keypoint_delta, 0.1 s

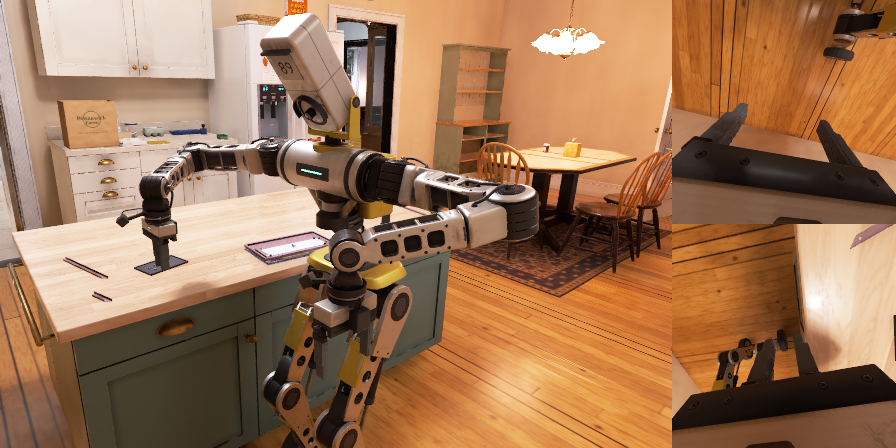R -459 481 1155, 0 100 0, -68 0 73, 27. L 25 480 722, 0 100 0, 74 0 68, 97. Base. Camera 620, 1 30 95, 100 -2 0

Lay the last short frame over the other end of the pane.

R501500522496500498499500501 L481499501504500497497500505 B498500499
